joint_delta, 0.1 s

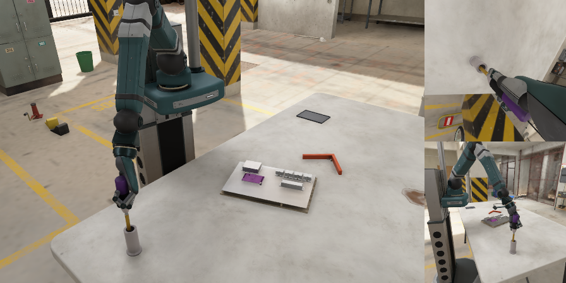R joints 44 39 109 -5 -112, 464 -445 208, 9 -86 -50, 60 45 -66, 0, tips 72 92 79, 23 58 89, 5 46 75. Torso joints 716. Base. Camera 1281 -623 815, -74 48 -48, 56 83 -4

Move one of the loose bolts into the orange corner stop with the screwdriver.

R500471502530501500t493504501i500497496m500500495 B500500500
